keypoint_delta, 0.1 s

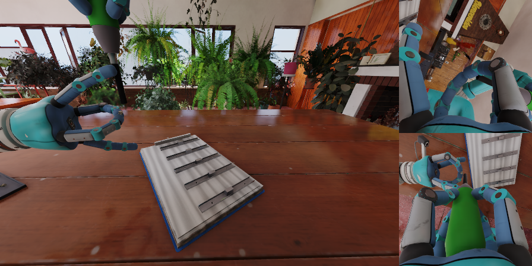R -130 -74 229, 0 100 2, 92 0 -40, 27, tips 0 -21 122, 20 0 122, 0 20 122, -21 0 122. L -137 75 230, 92 -1 40, -39 -25 89, 0, tips 0 6 111, 75 0 122, 0 -5 111, -76 0 122. Base. Head -24 25. Camera 250, 0 42 91, 100 0 0

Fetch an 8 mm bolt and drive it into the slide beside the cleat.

R500499500513500494487500505t500531479i461505469m501457460r537506472 L500500500t500494495i501500500m500511491r500500500 B500500500 E499500
